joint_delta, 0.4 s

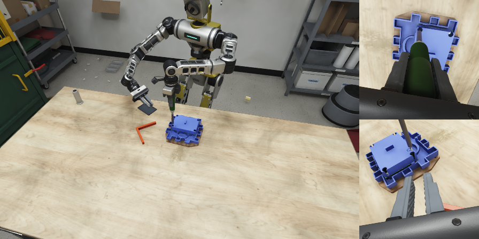R joints 56 26 -61 67 -64 54 -72, 550 -6 148, 9 89 -44, 99 -10 0, 14. L joints 95 27 -88 69 -88 96 -33, 547 161 248, 0 1 -100, -97 -25 0, 30. Torso joints 413. Base. Camera 1228 693 983, -58 -41 -71, -58 82 0

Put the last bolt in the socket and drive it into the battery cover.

R500500500501500500500500 L488499496501493488502470 B500500500
